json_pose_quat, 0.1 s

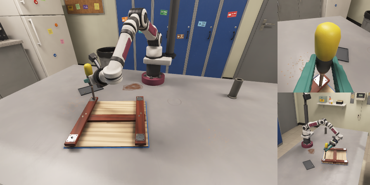R 393 -239 163, -46 -80 -39, -87 50 1, 29. Camera 867 158 434, -81 -26 -52, -29 96 -2
{"arm": {"position": [0.393, -0.239, 0.163], "rotation": [0.479, 0.420, -0.721, 0.273], "gripper": 0.029}}

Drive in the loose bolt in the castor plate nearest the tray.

{"arm": {"position": [0.392, -0.240, 0.164], "rotation": [0.476, 0.421, -0.724, 0.270], "gripper": 0.000}}
